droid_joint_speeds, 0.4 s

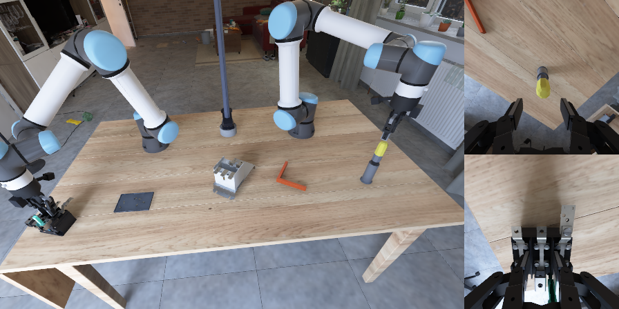R joints -46 18 108 126 90 -30, 541 -724 98, 2 -1 -100, 28 96 0, 36. L joints -39 -8 110 102 90 0, 474 578 266, 0 0 -100, -63 78 0, 60. Camera 1102 -23 760, -76 2 -65, 8 100 -6

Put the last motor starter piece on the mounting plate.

[0.00, -0.01, 0.00, -0.01, 0.00, 0.00, 0.70, 0.00, 0.00, 0.00, 0.00, 0.00, 0.00, 0.30]
